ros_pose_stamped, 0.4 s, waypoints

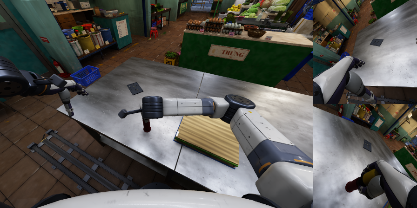R 449 58 130, 0 2 -100, 97 26 0, 27, tips 15 25 124, 24 67 125, 5 67 125, -10 41 58, -21 40 52. L 429 330 266, 0 0 -100, -100 0 0, 96, tips 15 12 123, 21 -106 124, 4 -106 125, -13 -107 122, -28 -104 102. Base. Head 0 48. Camera 129 0 590, 67 0 -74, 0 -100 0
right_pose: {position: {x: 0.4494, y: 0.0579, z: 0.1295}, orientation: {x: -0.610, y: -0.792, z: -0.008, w: 0.006}}
right_gripper: {position: 0.0272}
right_thumb: {thumb_x: 0.0153, thumb_y: 0.0247, thumb_z: 0.1240}
right_index: {index_x: 0.0243, index_y: 0.0668, index_z: 0.1254}
right_middle: {middle_x: 0.0052, middle_y: 0.0670, middle_z: 0.1251}
right_ring: {ring_x: -0.0096, ring_y: 0.0407, ring_z: 0.0578}
right_little: {little_x: -0.0212, little_y: 0.0405, little_z: 0.0523}
left_pose: {position: {x: 0.4295, y: 0.3298, z: 0.2664}, orientation: {x: 0.708, y: -0.706, z: -0.001, w: 0.001}}
left_gripper: {position: 0.0960}
left_thumb: {thumb_x: 0.0151, thumb_y: 0.0120, thumb_z: 0.1231}
left_index: {index_x: 0.0211, index_y: -0.1057, index_z: 0.1242}
left_middle: {middle_x: 0.0040, middle_y: -0.1062, middle_z: 0.1253}
left_ring: {ring_x: -0.0125, ring_y: -0.1069, ring_z: 0.1215}
left_little: {little_x: -0.0281, little_y: -0.1044, little_z: 0.1022}
base: {forward: 0.0000, left: 0.0000, turn_left: 0.000}
head: {pan: 0.001, tilt: 0.837}

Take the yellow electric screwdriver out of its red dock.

right_pose: {position: {x: 0.4494, y: 0.0568, z: 0.1375}, orientation: {x: -0.610, y: -0.793, z: -0.007, w: 0.006}}
right_gripper: {position: 0.0123}
right_thumb: {thumb_x: 0.0175, thumb_y: 0.0513, thumb_z: 0.1151}
right_index: {index_x: 0.0219, index_y: 0.0510, index_z: 0.1205}
right_middle: {middle_x: 0.0051, middle_y: 0.0536, middle_z: 0.1194}
right_ring: {ring_x: -0.0102, ring_y: 0.0436, ring_z: 0.0556}
right_little: {little_x: -0.0209, little_y: 0.0408, little_z: 0.0518}
left_pose: {position: {x: 0.4291, y: 0.3297, z: 0.2665}, orientation: {x: 0.708, y: -0.707, z: -0.001, w: 0.000}}
left_index: {index_x: 0.0211, index_y: -0.1056, index_z: 0.1242}
base: {forward: -0.0001, left: -0.0002, turn_left: 0.000}
